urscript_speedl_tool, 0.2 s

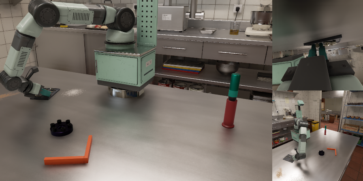R -458 459 1137, 36 57 74, -90 0 44, 13. Camera 480, 0 36 93, 100 0 0

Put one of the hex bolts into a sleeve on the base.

speedl(in_tool([-0.011, 0.000, -0.007, -0.01, 0.03, 0.01]), a=5)
rq_move(254)
